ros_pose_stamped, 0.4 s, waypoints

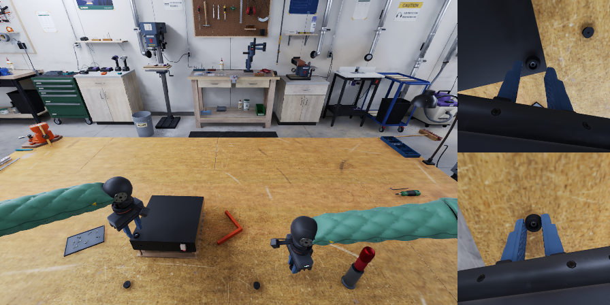R 539 -236 823, 0 0 -100, 99 16 0, 22. L 622 364 915, 0 0 -100, -87 50 0, 32. Camera 151 1 1572, 84 0 -54, 1 -100 0
right_pose: {position: {x: 0.5394, y: -0.2360, z: 0.8230}, orientation: {x: 0.649, y: 0.761, z: 0.000, w: 0.000}}
right_gripper: {position: 0.0217}
left_pose: {position: {x: 0.6216, y: 0.3639, z: 0.9145}, orientation: {x: -0.499, y: 0.866, z: 0.000, w: 0.001}}
left_gripper: {position: 0.0320}

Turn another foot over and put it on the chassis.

right_pose: {position: {x: 0.5895, y: -0.1693, z: 0.8678}, orientation: {x: 0.645, y: 0.764, z: -0.001, w: 0.000}}
right_gripper: {position: 0.0000}
left_pose: {position: {x: 0.5809, y: 0.3694, z: 0.9217}, orientation: {x: -0.499, y: 0.867, z: 0.001, w: 0.003}}
left_gripper: {position: 0.0370}
